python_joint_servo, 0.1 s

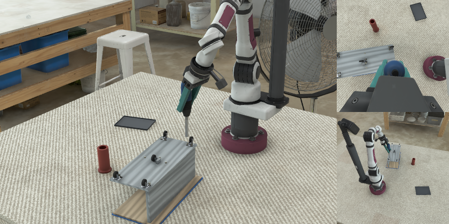R joints -12 8 109 -50 86 91, 319 -35 263, -3 -42 -91, -100 9 0, 33. Camera 1475 824 887, -71 -57 -41, -61 79 -3
arm.servo_j([-0.202, 0.141, 1.899, -0.875, 1.501, 1.595])
arm.gripper.move(0.033)

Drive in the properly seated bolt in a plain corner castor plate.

arm.servo_j([-0.202, 0.141, 1.897, -0.876, 1.505, 1.593])
arm.gripper.move(0.023)
